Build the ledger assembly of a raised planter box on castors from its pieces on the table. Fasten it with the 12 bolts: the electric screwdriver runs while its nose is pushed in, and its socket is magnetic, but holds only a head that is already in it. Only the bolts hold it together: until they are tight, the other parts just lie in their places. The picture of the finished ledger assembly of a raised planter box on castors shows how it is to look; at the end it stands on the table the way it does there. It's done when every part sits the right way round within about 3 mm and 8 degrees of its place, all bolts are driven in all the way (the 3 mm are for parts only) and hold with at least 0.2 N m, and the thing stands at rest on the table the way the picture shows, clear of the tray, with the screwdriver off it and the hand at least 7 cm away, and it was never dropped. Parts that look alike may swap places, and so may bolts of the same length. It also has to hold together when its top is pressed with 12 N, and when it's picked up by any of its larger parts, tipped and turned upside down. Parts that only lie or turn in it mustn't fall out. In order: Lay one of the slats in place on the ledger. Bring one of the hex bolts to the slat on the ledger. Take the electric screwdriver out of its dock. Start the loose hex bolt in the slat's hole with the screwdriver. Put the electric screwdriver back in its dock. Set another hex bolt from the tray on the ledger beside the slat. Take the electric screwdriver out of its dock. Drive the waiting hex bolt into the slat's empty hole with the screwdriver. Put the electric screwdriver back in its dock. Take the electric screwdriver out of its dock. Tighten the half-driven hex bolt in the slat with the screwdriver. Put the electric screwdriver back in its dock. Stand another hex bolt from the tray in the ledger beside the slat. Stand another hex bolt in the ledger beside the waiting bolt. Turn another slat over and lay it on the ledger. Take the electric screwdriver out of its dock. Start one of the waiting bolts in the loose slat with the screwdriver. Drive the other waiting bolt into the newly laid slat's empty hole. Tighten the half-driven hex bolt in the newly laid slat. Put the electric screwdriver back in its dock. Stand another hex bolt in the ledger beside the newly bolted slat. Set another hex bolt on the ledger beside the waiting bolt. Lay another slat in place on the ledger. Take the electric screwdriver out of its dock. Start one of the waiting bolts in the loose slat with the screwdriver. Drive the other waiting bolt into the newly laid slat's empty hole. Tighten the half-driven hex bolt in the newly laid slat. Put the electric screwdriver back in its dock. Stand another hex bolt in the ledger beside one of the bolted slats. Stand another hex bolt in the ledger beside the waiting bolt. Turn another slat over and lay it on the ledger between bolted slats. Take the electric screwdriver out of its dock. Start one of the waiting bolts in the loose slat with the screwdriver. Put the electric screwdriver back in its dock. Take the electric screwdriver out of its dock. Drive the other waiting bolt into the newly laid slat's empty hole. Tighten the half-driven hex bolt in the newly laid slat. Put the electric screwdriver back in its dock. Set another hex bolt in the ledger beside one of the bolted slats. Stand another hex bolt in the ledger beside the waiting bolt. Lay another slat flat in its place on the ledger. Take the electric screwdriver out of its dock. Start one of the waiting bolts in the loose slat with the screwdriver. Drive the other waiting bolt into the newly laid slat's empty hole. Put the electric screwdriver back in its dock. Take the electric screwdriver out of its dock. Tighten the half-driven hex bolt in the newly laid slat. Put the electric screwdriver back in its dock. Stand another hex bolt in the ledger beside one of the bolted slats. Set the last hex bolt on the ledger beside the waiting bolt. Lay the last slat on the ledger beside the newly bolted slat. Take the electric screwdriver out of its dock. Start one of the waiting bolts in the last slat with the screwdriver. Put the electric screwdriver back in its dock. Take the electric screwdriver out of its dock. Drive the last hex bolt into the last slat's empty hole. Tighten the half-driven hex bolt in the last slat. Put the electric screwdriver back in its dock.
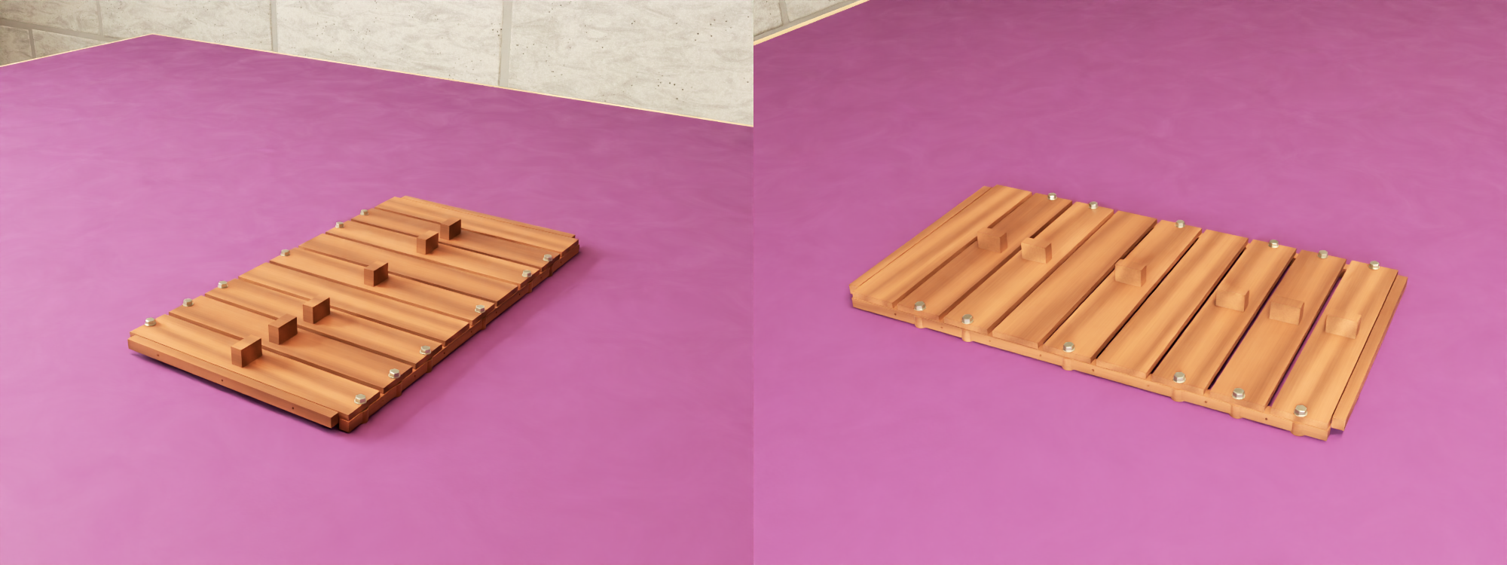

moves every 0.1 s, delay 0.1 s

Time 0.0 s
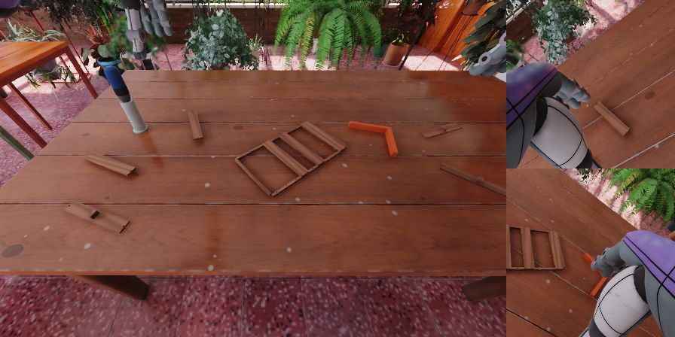C547 R576520306500600500500500600096t515488623i521606624m504606625r487607622e623525259 L464518345500600500500500400096t515512623i521394624m504394625r487393622e416522294 E500548

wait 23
R500498500 L500498500
R500492499e500493499 L500492499
R500484499e500484498 L500483499
R500477499501500500500e500477497 L500476499501500500500e502478498
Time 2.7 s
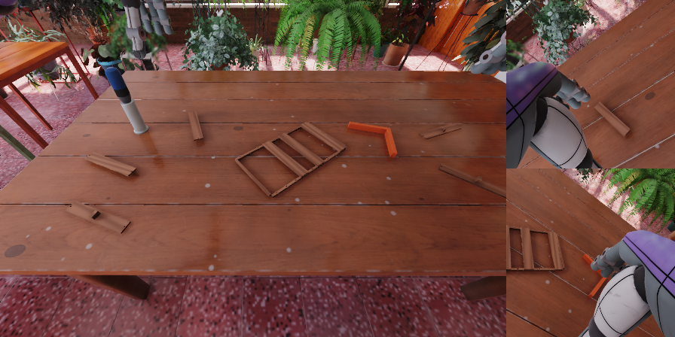C547 R576519306500600500500500600096t515488623i521606624m504606625r487607622e623527259 L464518345500600500500500400096t515512623i521394624m504394625r487393622e416523294 E500548

R500474500e499475498 L500474500e503476498
R500473501e499474498 L500473500e503475497
R500477501e499476498 L500477501
R500486500e499484498 L500486501
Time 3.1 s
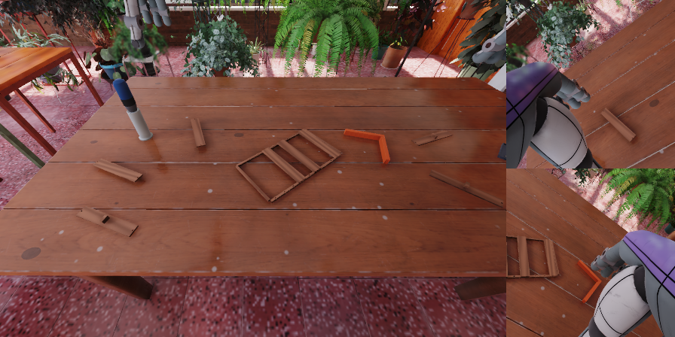C547 R576517308500600501500499600096t515488623i521606624m504606625r487607622e622523260 L463515347500600501500501400096t515512623i521394624m504394625r487393622e417520295 E500548

R500494501499500500500 L500495501499500500500
hold
hold
hold
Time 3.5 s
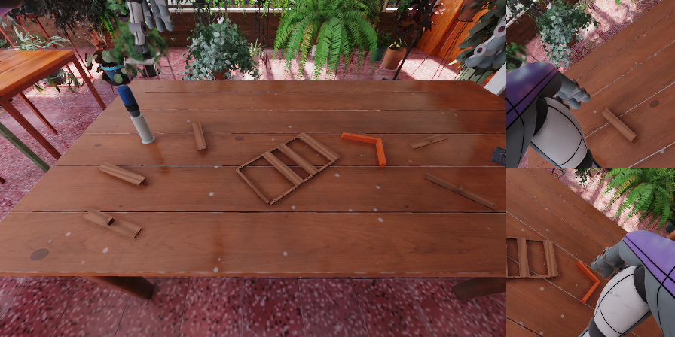C547 R577518310500600500500500600096t515488623i521606624m504606625r487607622e622524261 L463517348500600500500500400096t515512623i521394624m504394625r487393622e418521296 E500548

hold
R500500500 L500500500
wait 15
E510500
E536501
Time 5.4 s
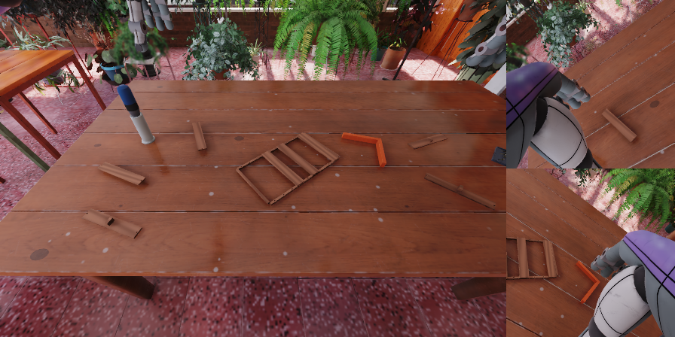C547 R577518310500600500500500600096t515488623i521606624m504606625r487607622e622524261 L463517348500600500500500400096t515512623i521394624m504394625r487393622e418521296 E500548

E568501
E594501
E603501
E591501
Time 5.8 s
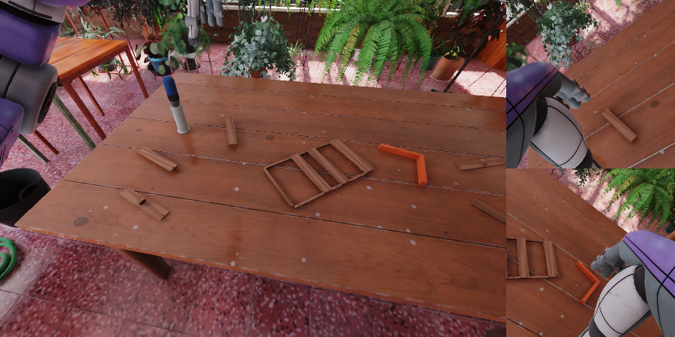C547 R592518291500600500523500597096t515488623i521606624m504606625r487607622e625524234 L490517354500600500478500403096t515512623i521394624m504394625r487393622e434521314 E513548

E561501
hold
hold
hold
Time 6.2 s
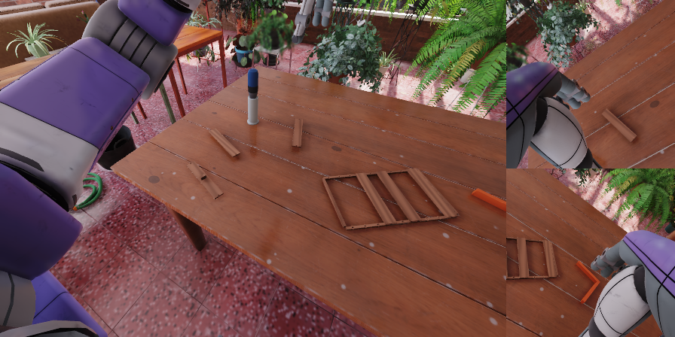C548 R605518261500600500552500586096t515488623i521606624m504606625r487607622e619524196 L528517352500600500448500414096t515512623i521394624m504394625r487393622e462521331 E531548

hold
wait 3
E495500
E477500
E447500
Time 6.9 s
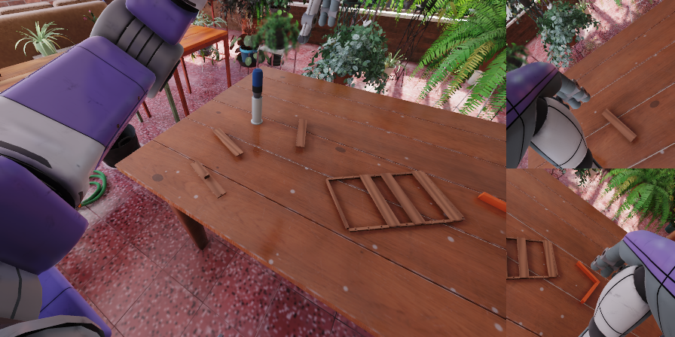C548 R605518260500600500553500585096t515488623i521606624m504606625r487607622e619524195 L529517352500600500448500415096t515512623i521394624m504394625r487393622e463521332 E532548

E412500
E382500
E361500
E353500
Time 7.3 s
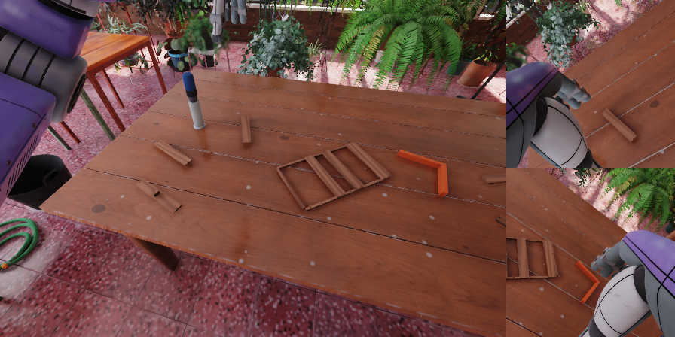C548 R589518296500600500518500598096t515488623i521606624m504606625r487607622e625524240 L484517353500600500483500402096t515512623i521394624m504394625r487393622e430521310 E510548

E359500
E377500
E406500
E442500
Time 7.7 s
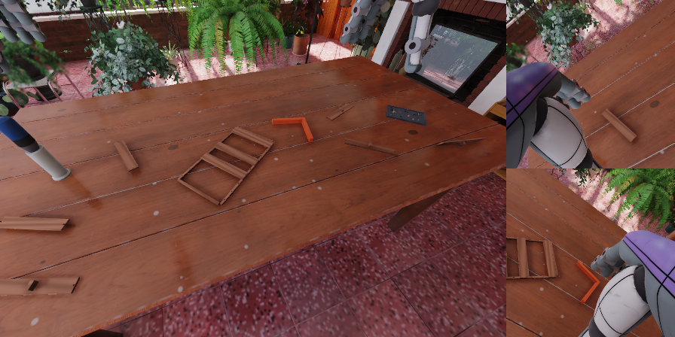C548 R540518333500600500460500592096t515488623i521606624m504606625r487607622e601524307 L421517322500600500541500409096t515512623i521394624m504394625r487393622e400521256 E476548

hold
hold
hold
hold
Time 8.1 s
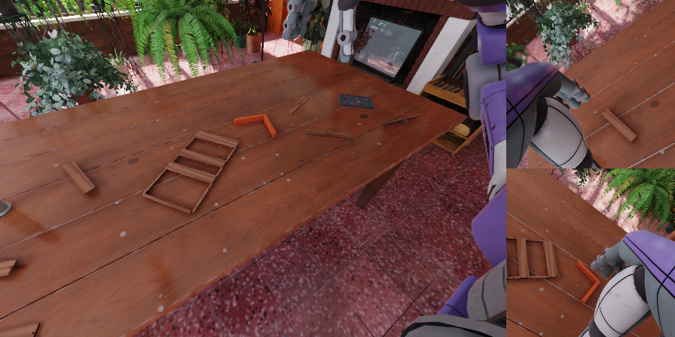C548 R525518337500600500447500585096t515488623i521606624m504606625r487607622e589524320 L409517310500600500553500415096t515512623i521394624m504394625r487393622e398521241 E468548

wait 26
Ri498500500m500487500r500495501
Ri496500500m500461491r500472499
Ri495500500m501444468r501440477
Rm502454454r502442452
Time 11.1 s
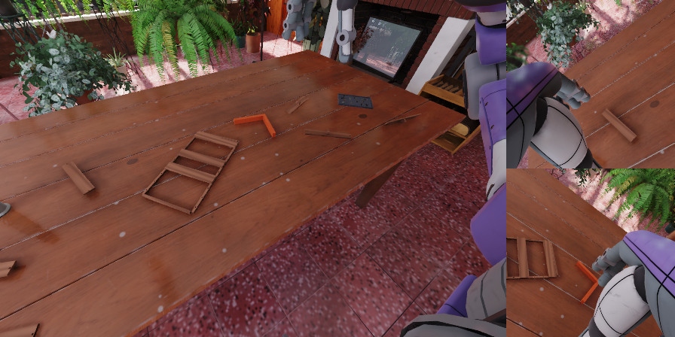C548 R525518337500600500447500585094t515488623i519606624m504589624r487597623e589524321 L409517309500600500553500416096t515512623i521394624m504394625r487393622e398521241 E468548

Ri498500500m502478460r505468452
Rr502493468
Rr500499488
Rr500499495
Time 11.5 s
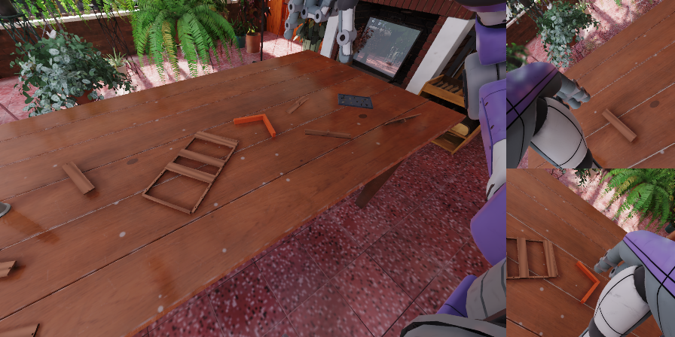C548 R525518337500600500447500585072t515488623i516605624m506544575r490541569e589524321 L409517309500600500553500416096t515512623i521394624m504394625r487393622e398521241 E468548

Rr500500498
R499501499t500502501i500498501
R493505497500498500500t500503501i500497501e502498499
R486510494500496500500t500515504i500486504m500500498r500500498e502497499
R478515490500494500500t500529504i500472504m500500497r500500497e500497500
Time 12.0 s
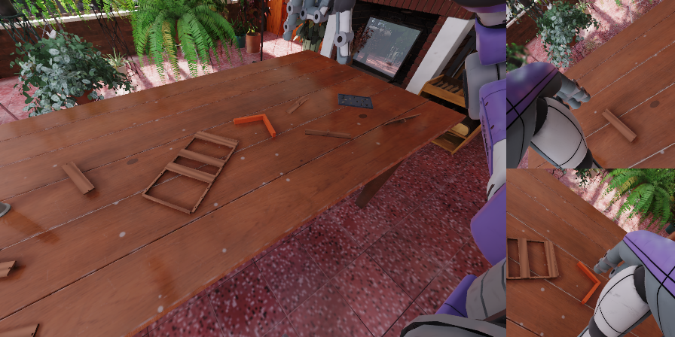C548 R524518336500600500446500584069t515489623i516603625m506544575r490540566e589523320 L409516309500600500554500416096t515512623i521394624m504394625r487393622e398520241 E468548

R471518488500493500500t501536502i501466502m500500497r500500497e497496502
R468523486500492501500t501533499i501468498m500500497r500500497
R468525486500492501500t502525495i502476495m500500497r500500497
R468525486500492500500t499502498i499500498m500500502r500500503
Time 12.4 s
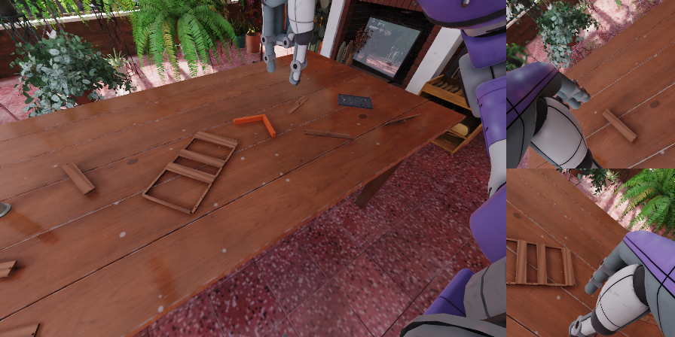C548 R512527332500600500438500578015t516525627i516567628m506544571r490540563e588523322 L409517310500600500553500416096t515512623i521394624m504394625r487393622e398521241 E468548

R467524486500491500500t499501499i499501500m500500502
R466524485500491501500t498492500i498508500m500499504
R466524484500492501500t499497500i499502500m500500502
R464525483500491500500
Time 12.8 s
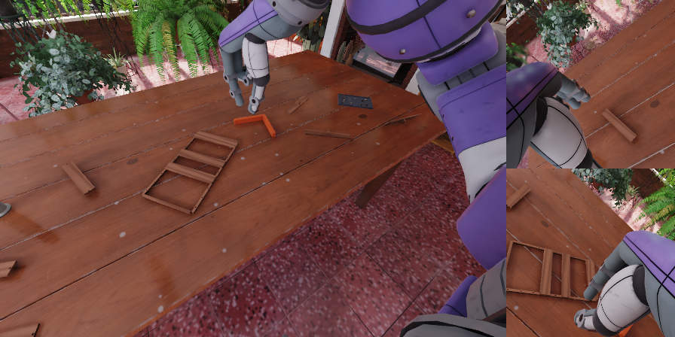C548 R499537326500600500428500570006t515532625i516562626m506544572r490540566e578528326 L409517310500600500554500416096t515512623i521394624m504394625r487393622e398521241 E468548

R462526484500490500500
R463526484500490500500
R462528483500490501500
R461528484500490501500
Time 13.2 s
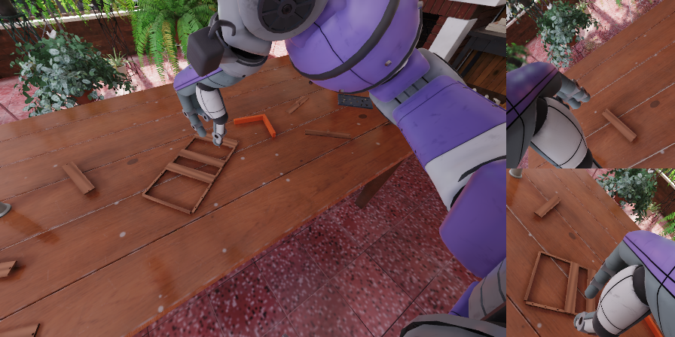C548 R483548318501600500419500559010t515529625i515564626m507544574r490540566e564534330 L409517310500600500554500416096t515512623i521394624m504394625r487393622e398521241 E468548

R462527485500490501500
R463526484500491501500
R463527482500491500500
R461528482500490500500
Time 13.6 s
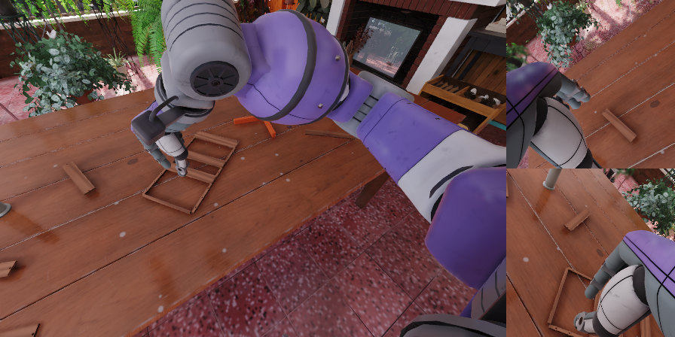C548 R466560311500600500412500547010t515529625i515564626m507544574r490540566e550542330 L409517310500600500554500416096t515512623i521394624m504394625r487393622e398521241 E468548

R460529483500489501500 L500500500
R461528484500490501500
R461528484500490501500
R461528483500490501500
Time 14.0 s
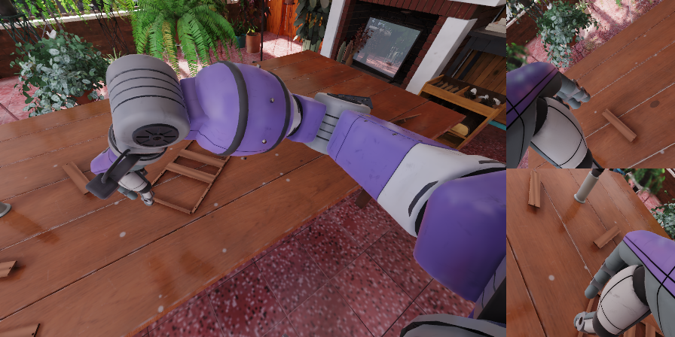C548 R449572304501600500405501533010t515529625i515564626m507544574r490540566e536549328 L409517310500600500553500416096t515512623i521394624m504394625r487393622e398521241 E468548

R461528482500490501500
R462528483500491501500
R462528483500491501500
R463526483500490501500
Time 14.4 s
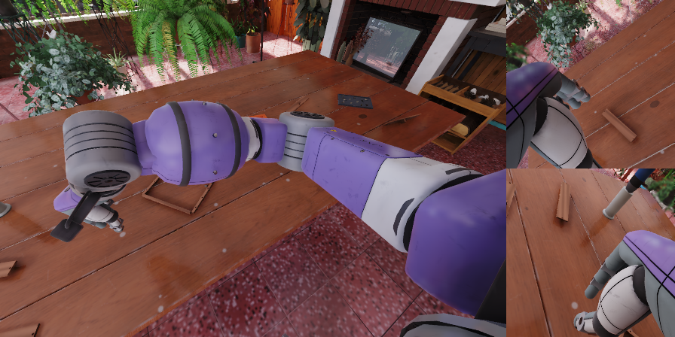C548 R433585296500600500402500518010t515529625i515564626m507544574r490540566e523554322 L409517310500600500554500416096t515512623i521394624m504394625r487393622e398521241 E468548

R464525484500490501500
R471520488500493501500e477501488
R479515491500495500500e483494493
R489507496
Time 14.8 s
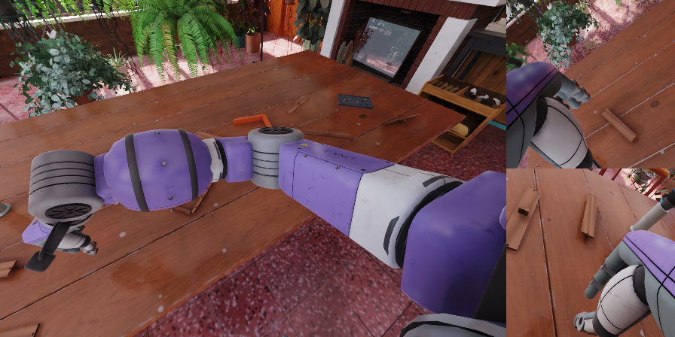C548 R419594289500600500400500506010t515529625i515564626m507544574r490540566e511556316 L409517310500600500554500416096t515512623i521394624m504394625r487393622e398521241 E468548

hold
R500500501500500501500
hold
R500500500
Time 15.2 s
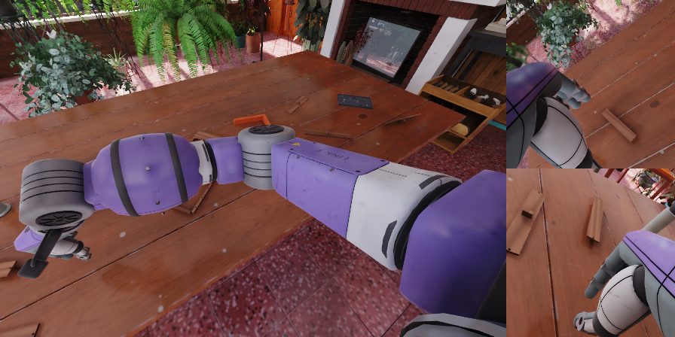C548 R415597288500600500400500503010t515529625i515564626m507544574r490540566e509555315 L409517310500600500553500416096t515512623i521394624m504394625r487393622e398521241 E468548

B501502504
B503507517
R499500500 B505516535
B508523551
